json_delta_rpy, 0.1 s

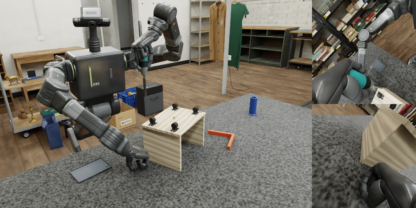R 582 -88 -4, 0 0 -100, -4 100 0, 0, tips 17 40 106, 19 53 107, 7 44 71, -10 40 62, -21 39 56. L 505 11 403, 3 0 -100, 17 99 0, 28, tips 15 -20 124, 24 -63 125, 7 -63 125, -11 -43 56, -22 -42 51. Base. Camera 1324 -484 600, -78 52 -35, 57 82 -4

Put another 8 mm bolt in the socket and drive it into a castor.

{"right": {"position": {"x": -0.2, "y": 0.5, "z": 0.7}, "middle": {"middle_x": 0.5, "middle_y": 0.1, "middle_z": -1.5}, "ring": {"ring_x": 0.0, "ring_y": 0.9, "ring_z": -0.5}}, "left": {"grip": 0.13}}
